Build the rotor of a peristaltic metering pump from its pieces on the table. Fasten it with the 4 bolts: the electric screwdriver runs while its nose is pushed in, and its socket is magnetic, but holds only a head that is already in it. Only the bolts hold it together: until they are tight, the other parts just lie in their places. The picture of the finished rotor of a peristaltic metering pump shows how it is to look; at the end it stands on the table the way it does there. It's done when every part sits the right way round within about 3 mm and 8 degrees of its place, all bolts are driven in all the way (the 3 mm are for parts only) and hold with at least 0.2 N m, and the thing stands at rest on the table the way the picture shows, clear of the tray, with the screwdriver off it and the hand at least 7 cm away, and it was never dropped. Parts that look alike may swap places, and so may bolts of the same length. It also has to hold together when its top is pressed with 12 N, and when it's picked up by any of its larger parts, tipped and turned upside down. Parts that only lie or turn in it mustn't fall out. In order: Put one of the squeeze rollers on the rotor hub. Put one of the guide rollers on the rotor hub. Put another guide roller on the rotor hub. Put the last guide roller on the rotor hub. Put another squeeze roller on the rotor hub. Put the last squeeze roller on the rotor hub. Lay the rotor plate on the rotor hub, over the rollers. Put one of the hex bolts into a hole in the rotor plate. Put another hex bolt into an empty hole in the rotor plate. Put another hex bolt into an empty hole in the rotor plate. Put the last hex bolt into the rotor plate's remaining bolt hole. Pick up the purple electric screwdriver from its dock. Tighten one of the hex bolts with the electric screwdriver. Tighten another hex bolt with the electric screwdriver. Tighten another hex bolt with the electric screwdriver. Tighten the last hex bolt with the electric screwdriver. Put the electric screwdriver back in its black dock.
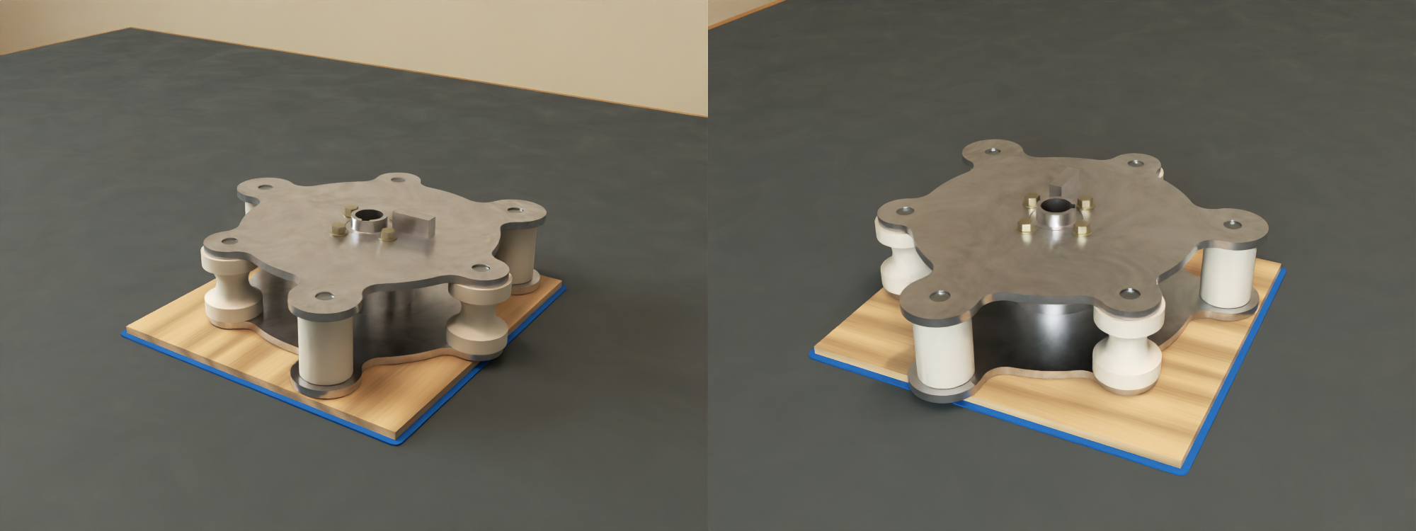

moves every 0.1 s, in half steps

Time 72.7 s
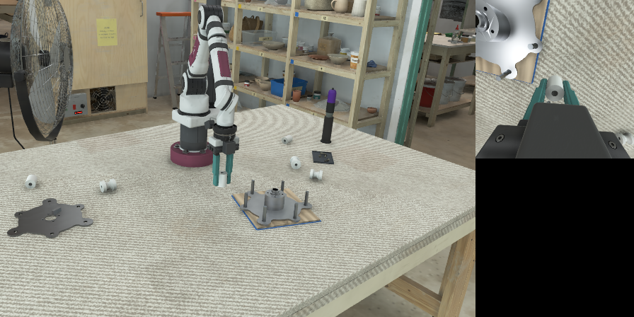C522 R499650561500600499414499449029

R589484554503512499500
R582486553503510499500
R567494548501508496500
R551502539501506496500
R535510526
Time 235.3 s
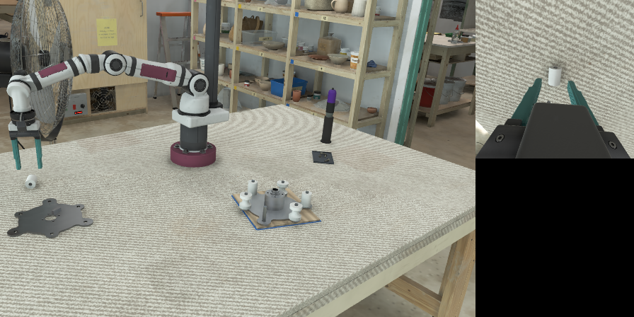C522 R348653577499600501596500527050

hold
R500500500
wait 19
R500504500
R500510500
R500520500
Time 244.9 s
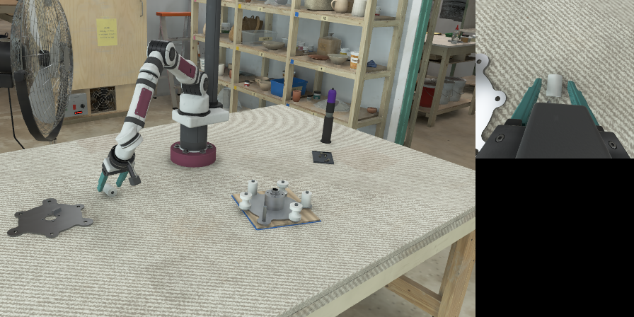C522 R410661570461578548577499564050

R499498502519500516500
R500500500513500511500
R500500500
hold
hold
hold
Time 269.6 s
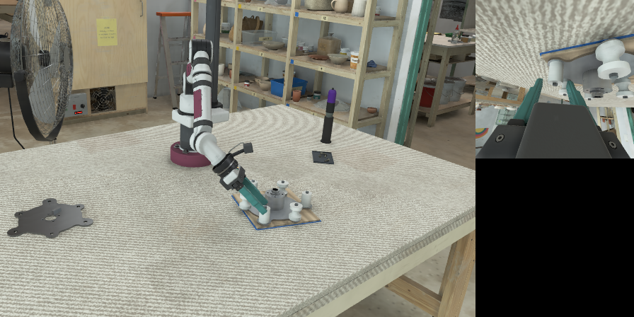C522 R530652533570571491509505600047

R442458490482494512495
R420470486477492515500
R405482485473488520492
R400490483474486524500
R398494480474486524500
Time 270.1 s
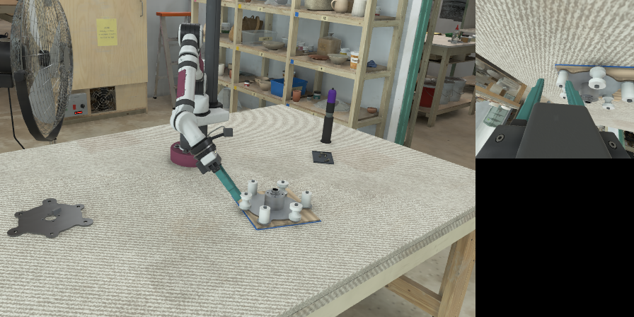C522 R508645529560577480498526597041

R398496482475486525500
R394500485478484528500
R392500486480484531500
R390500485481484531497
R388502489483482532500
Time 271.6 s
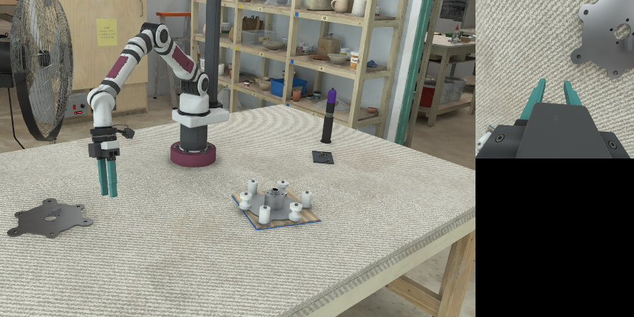C522 R419648526509596474427524564035

R383516519508478523496
R384516522511478521500
R389516521512478520494
R401516517511482517500
R421516515508486514500
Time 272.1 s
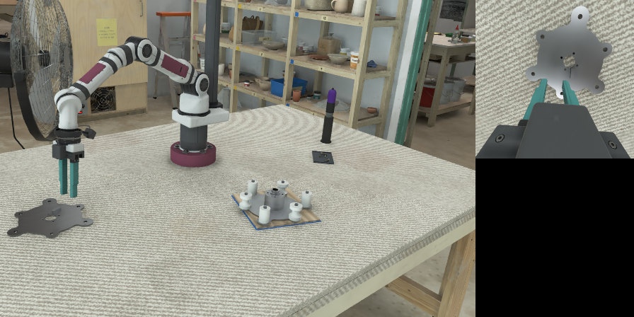C522 R390652532498599484413506549029

R445514509507490509500
R466510506504494506500
R484504502
hold
hold
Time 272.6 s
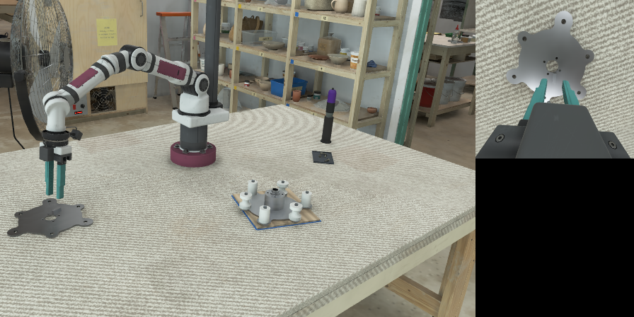C522 R382653533494599487411501545029

hold
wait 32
R500502500
R498508499
R499516497
R501528498
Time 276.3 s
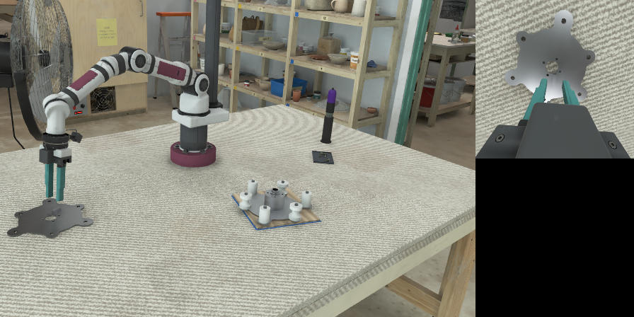C522 R382655533494599487411501545029

R501536498500498500500
R500536500
R498534499
R500526500
R500520500
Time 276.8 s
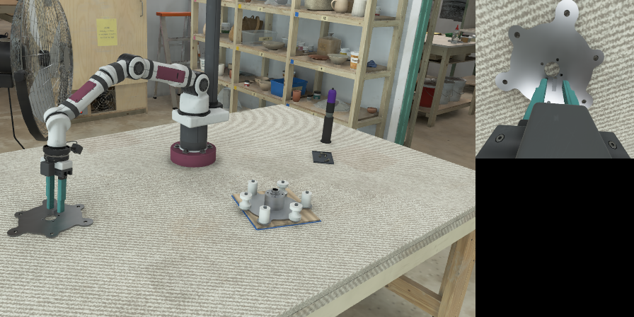C522 R382664533494599487410501544029

R500512500
R501506498
hold
R500502500
R500500500500500500471
R500500500
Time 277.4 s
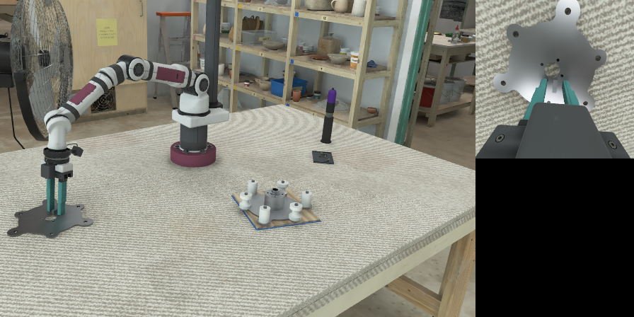C522 R382666533494599487410501544029

hold
hold
hold
R500500500
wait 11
R500498500
R500494500
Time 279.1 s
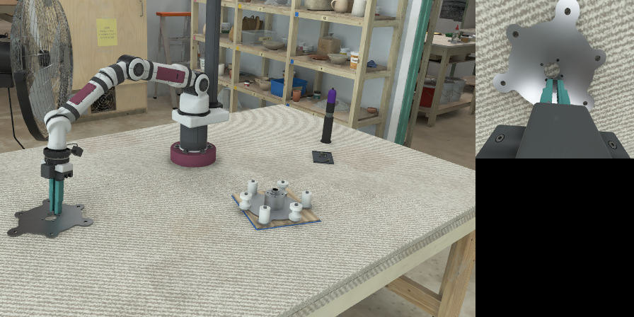C522 R382666533494599487410500544007

R501486498
R503474499500498500500
R513464494500494500500
R524458488500490500500
R542458480500482500500
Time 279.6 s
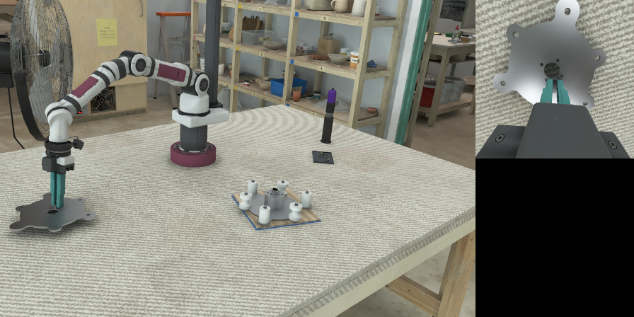C522 R384660532495599487409500542007

R562462473500474500500
R577468468500468500500
R585476469501464498500
R589480470501462498500
R593480471500462500500
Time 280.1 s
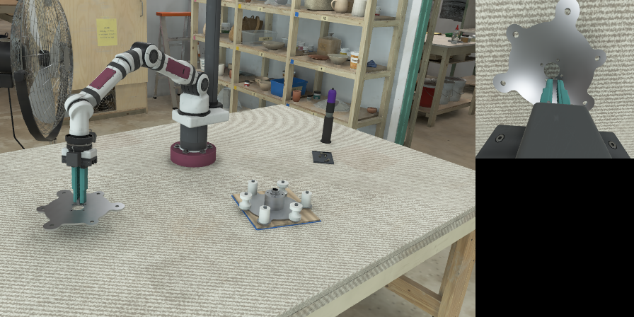C522 R405652524499599487401500512007

R594482474500464500500
R592482478501464498500
R593484482501462498500
R594484485501462498500
R592486489500462500500
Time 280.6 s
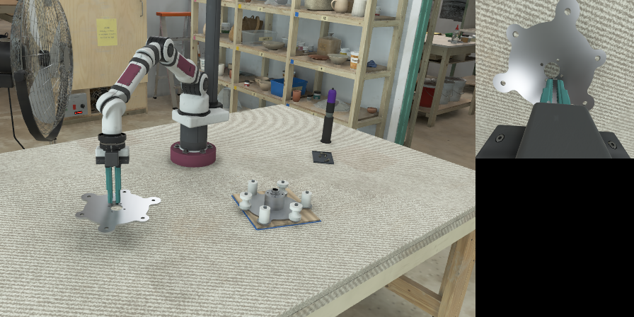C522 R429648518503599488403500477007

R593486493498462499500
R591486497499462497500
R590488500501464498500
R590490505501464498500
R591492508501462498500
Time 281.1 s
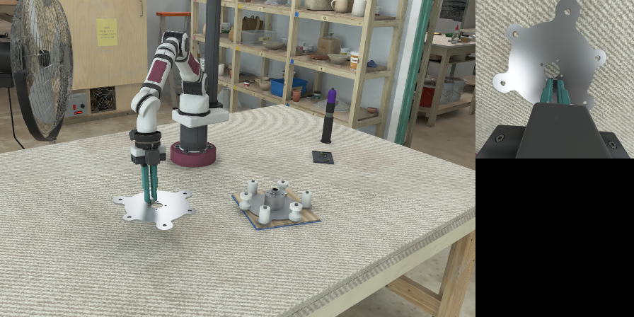C522 R454645518506599490416500446007

R589490509501462498500
R587490512499462497500
R586490516499462497500
R585492520501462498500
R585492524501464498500
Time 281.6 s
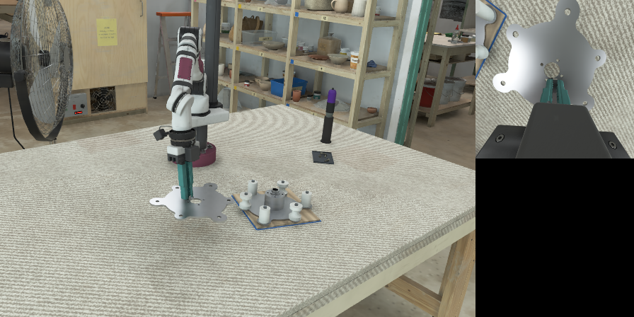C522 R475643521510599493438500422007

R584492526499464497500
R584492528499462497500
R580494531501462498500
R577496534501462498500
R575496538501462498500
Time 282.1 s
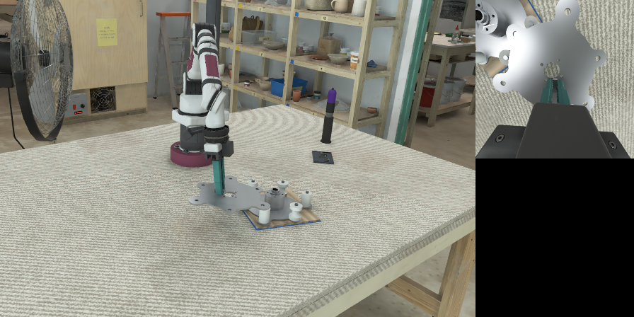C522 R499642529512599497472500404007

R575496540501464498500
R572496541499464497500
R570498542499462497500
R566500545501462496500
R566502547501464496500
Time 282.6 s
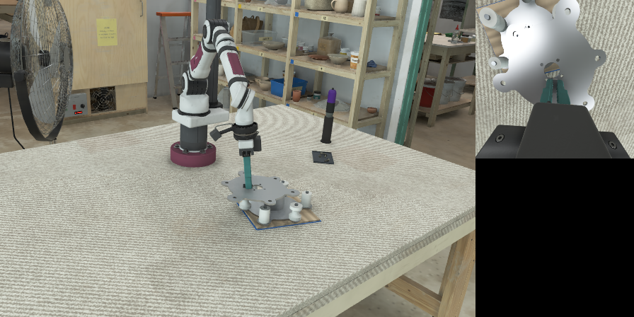C522 R518642540513599501506500400007

R563502548501464498500
R555506545501468498500
R543512538501474496500
R530516527501480496500
R518516515501488498500
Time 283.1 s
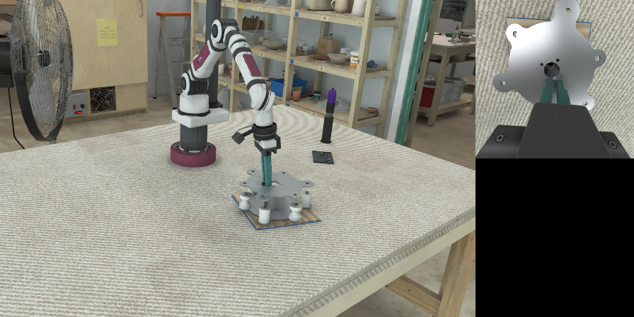C522 R531644550514599505531500405007

R510514508
R503510503500498500500
R500506500
hold
hold
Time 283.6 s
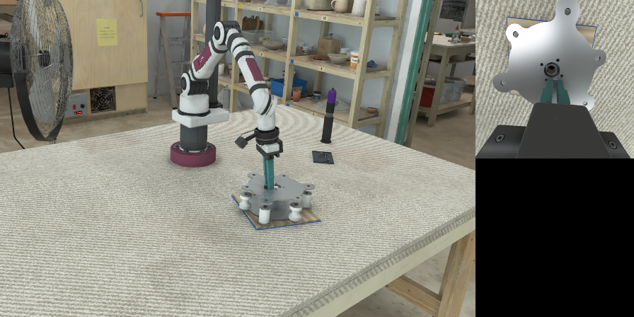C522 R533648552513599505535500406007

hold
R498498499501500498500
hold
R500498500
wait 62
R500500500
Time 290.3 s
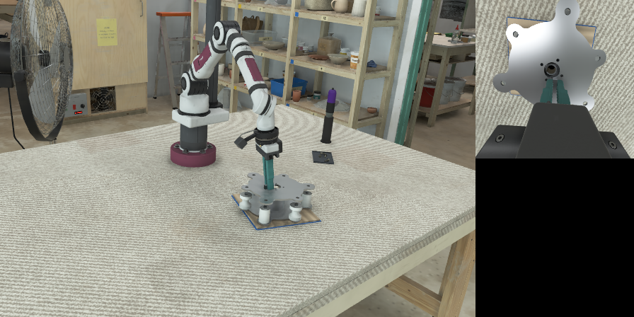C522 R533648552514599505535500406007

R500504500
R499508502
R499508502
R499508502
R500508500
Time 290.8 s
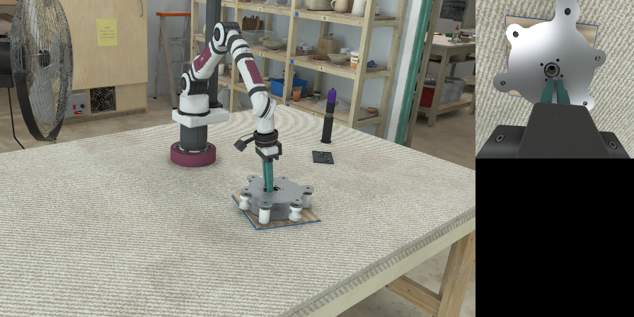C522 R533650552514599505535500406007

R500508500
R500504500
hold
R500500500
hold
R499500502
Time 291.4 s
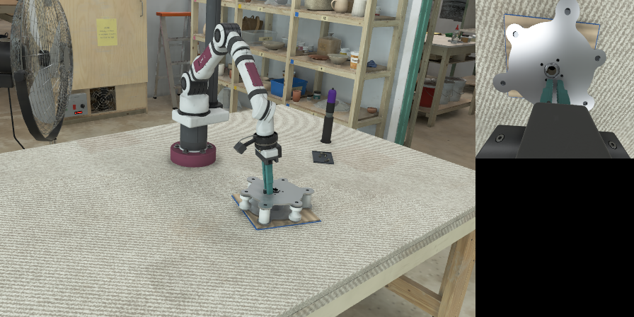C522 R533651552514599505535500406007

R499500502
R498500499
hold
R500504500
R500506500
hold
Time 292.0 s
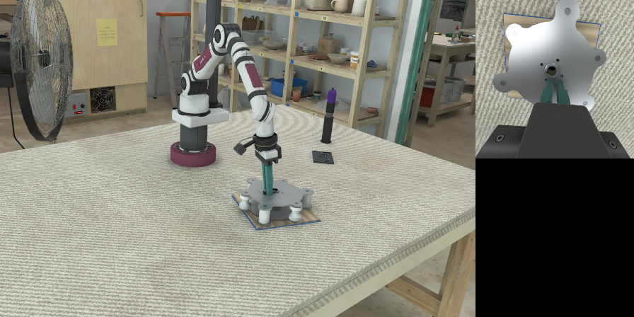C522 R533652552514599505535500406007

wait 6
R500502500500500500514
R500502500500500500513
hold
hold
hold
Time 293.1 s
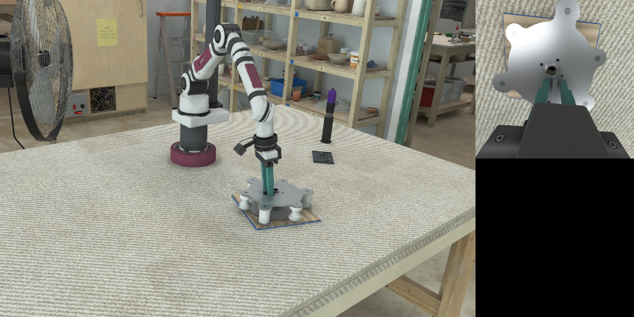C522 R532653552514599505535500406020

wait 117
R500494500
R500484500
R506474507499498502500
R516470513500494504500
R534472528502488505500
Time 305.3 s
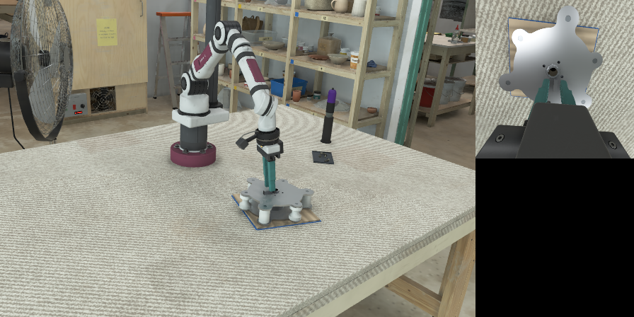C522 R534648554512599505537500407020

R551480541503482508500
R566492558504476512500
R574504569503472514500
R576510576502470516500
R574510580501470515500
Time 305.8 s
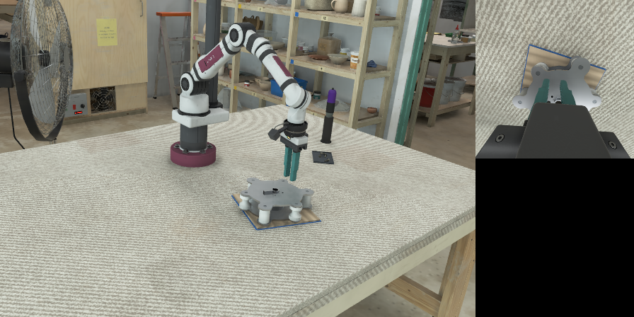C522 R551646569499600509556508418020

R571510583499472514500
R568510584498472516504
R566510585496472516500
R562512588495472513500
R557510591493474512497
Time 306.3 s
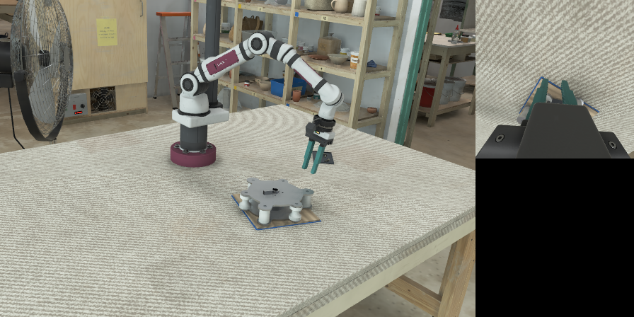C522 R568649592482598503574515434024

R553508591491476512500
R549510594489476511500
R549512596490476509500
R545510599488476508500
R542508598487478506500
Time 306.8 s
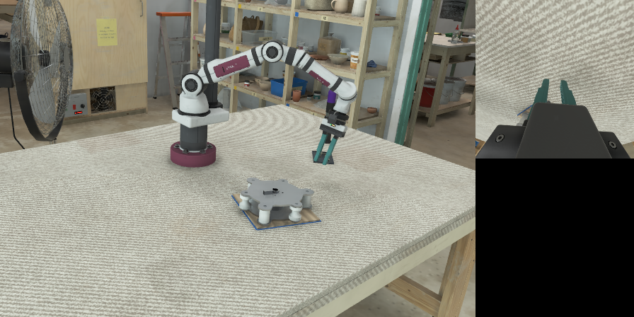C522 R581651617473595487585518450021

R539508599486478503504
R538508601487480501500
R536508602487482499500
R532508605486482497500
R530510606488482493500
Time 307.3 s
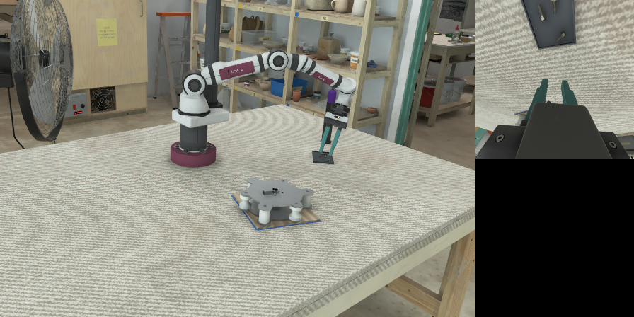C522 R591653643475592469592513464025

R528510605488484491500
R524510597491486490500
R521508583494488489500
R517506562495490490503
R512504541498494493500
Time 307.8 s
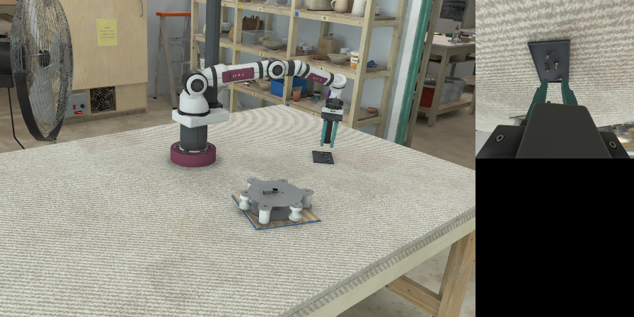C522 R597655666487590459597503475025

R507502522
R503500508501500498495
hold
R500500500500500500500
hold
